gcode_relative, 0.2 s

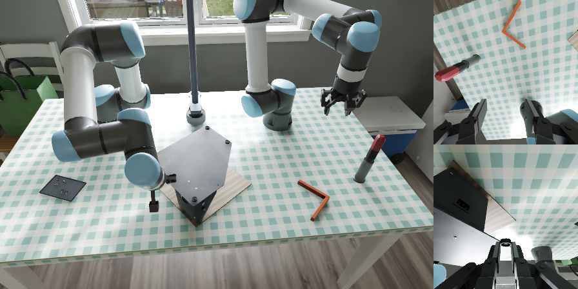R 568 -139 945, -57 -2 -82, 1 -100 1, 17. L 429 483 1093, -14 11 -98, -23 -97 -7, 59. Camera 1165 -8 1638, -74 7 -67, 9 100 1

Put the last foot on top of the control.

T1 G91 G1 X-0.5 Y48.1 Z5.8 A0.0 B0.0 C0.0 S9.5
T2 G91 G1 X9.4 Y42.0 Z-6.7 A-1.4 B-2.5 C3.2 S58.9
